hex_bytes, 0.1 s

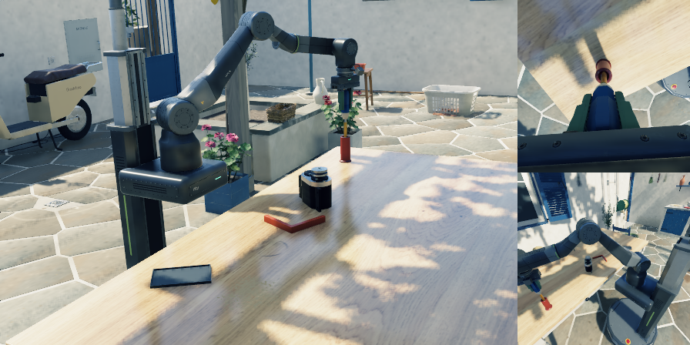R 315 458 2341, -1 100 0, -81 -1 -58, 30. Base. Camera 1441, -1 29 96, 100 5 0

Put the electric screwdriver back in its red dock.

8017F88D7800800800D18800800800
